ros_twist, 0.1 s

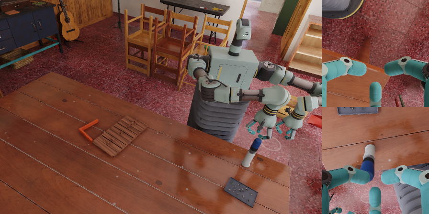R 494 87 262, -1 0 -100, -89 -46 1, 20, tips 0 -18 132, 15 9 132, -15 9 132. L 345 332 140, -3 2 -100, -50 87 3, 29, tips 0 23 133, 19 -12 133, -19 -11 133. Base. Camera 1251 -383 997, -77 -1 -64, -8 99 8

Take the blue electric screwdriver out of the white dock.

right_twist: {linear: {x: -0.036, y: 0.065, z: -0.036}, angular: {x: 0.00, y: 0.00, z: 0.00}}
right_gripper: {position: 0.020}
right_thumb: {thumb_x: 0.000, thumb_y: 0.000, thumb_z: 0.000}
right_index: {index_x: 0.000, index_y: 0.000, index_z: 0.000}
right_middle: {middle_x: 0.000, middle_y: 0.000, middle_z: 0.000}
left_twist: {linear: {x: 0.000, y: 0.000, z: 0.000}, angular: {x: 0.00, y: 0.00, z: 0.00}}
left_gripper: {position: 0.029}
left_thumb: {thumb_x: 0.000, thumb_y: 0.000, thumb_z: 0.000}
left_index: {index_x: 0.000, index_y: 0.000, index_z: 0.000}
left_middle: {middle_x: 0.000, middle_y: 0.000, middle_z: 0.000}
cmd_vel: {linear: {x: 0.000, y: 0.000}, angular: {z: 0.00}}
